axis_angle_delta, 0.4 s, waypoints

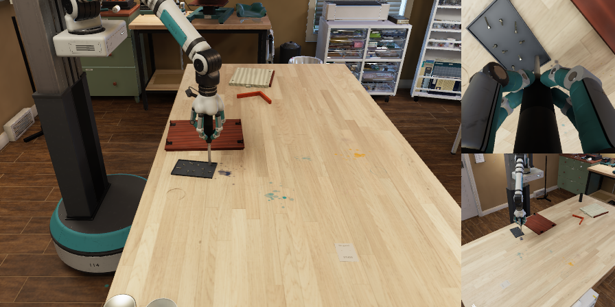R 582 -423 896, -2 3 -100, 99 -14 -2, 25, tips 0 -20 146, 18 -6 146, 12 16 146, -13 18 146, -21 -8 146. Base. Camera 683 -1569 1505, -2 86 -52, 100 2 0

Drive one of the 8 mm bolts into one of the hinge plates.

position: 0.4 1.0 0.0; rotation: -0.01 0.01 1.00 16.7; gripper: 1.1; thumb: -0.1 2.7 -1.8; index: -3.6 1.0 -3.0; middle: -2.0 -2.6 -2.3; ring: 2.1 -3.2 -2.9; little: 3.5 1.2 -2.6
base: 0.0 0.0 0.0
